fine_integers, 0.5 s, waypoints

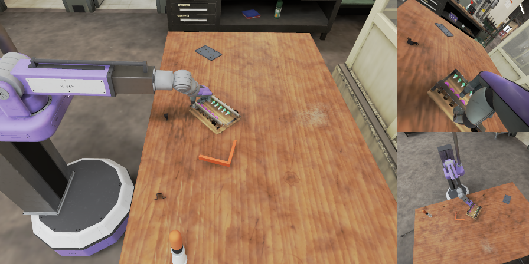R 710 125 858, 1 -2 -100, 63 78 -1, 7, tips 16 28 120, 17 68 123, 7 34 82, -8 31 75, -17 31 66. Base. Camera 723 -740 1655, -1 66 -75, 100 2 0
71039,12489,85776,10459,29429,-189,749,1634,2830,12014,1727,6779,12282,677,3379,8220,-841,3051,7522,-1707,3093,6625,0,0,0

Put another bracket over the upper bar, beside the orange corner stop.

67040,12420,84776,6992,30205,-95,2390,1502,1871,12202,1533,7648,12305,672,3567,8577,-843,3086,7833,-1823,3289,7042,-8,-24,0
